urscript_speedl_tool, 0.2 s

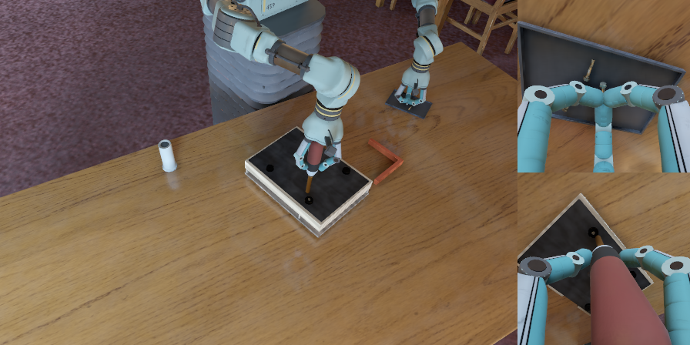R 144 769 668, -10 99 -11, -89 -4 46, 26, tips 0 -22 146, 21 14 143, -14 9 145. L 556 995 1162, 0 100 0, -97 0 -23, 0, tips 0 7 132, 7 -4 133, -7 -4 132. Base. Camera 1002, 1 77 64, 100 -1 0

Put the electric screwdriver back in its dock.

speedl(in_tool([0.000, 0.000, 0.000, 0.00, 0.00, 0.00]), a=5) # right
rq_move(234) # right
set_thumb([0.000, 0.000, 0.000]) # right
set_index([0.000, 0.000, 0.000]) # right
set_middle([0.000, 0.000, 0.000]) # right
speedl(in_tool([0.000, 0.001, -0.099, 0.00, 0.00, 0.00]), a=5) # left
rq_move(255) # left
set_thumb([0.000, 0.000, 0.000]) # left
set_index([0.000, 0.000, 0.000]) # left
set_middle([0.000, 0.000, 0.000]) # left
set_base([0.000, 0.000, 0.00])
